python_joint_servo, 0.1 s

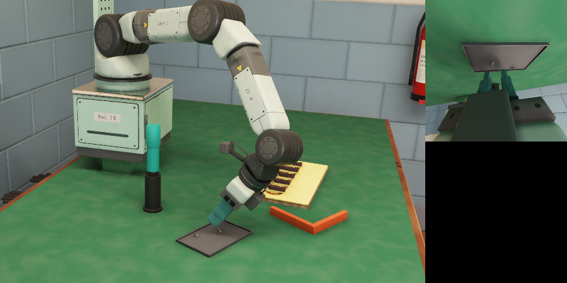R joints 31 74 -10 66 -4 73 -21, 359 -356 42, -56 13 -82, -23 -97 -1, 24. Camera 577 -1385 552, -21 93 -31, 97 24 4
arm.servo_j([0.545, 1.289, -0.170, 1.158, -0.068, 1.267, -0.374])
arm.gripper.move(0.024)

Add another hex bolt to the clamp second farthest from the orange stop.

arm.servo_j([0.493, 1.230, -0.170, 1.294, -0.176, 1.109, -0.497])
